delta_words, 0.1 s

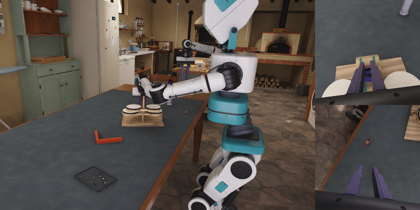R 211 313 1692, 0 100 0, -99 0 -11, 27. L -88 459 1486, -6 77 63, 99 0 10, 17. Base. Camera 1311, 1 29 96, 100 -4 0

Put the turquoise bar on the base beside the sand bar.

R right 0 L right 1 down 3 near 1 tipaway 0 open 15 B500500500
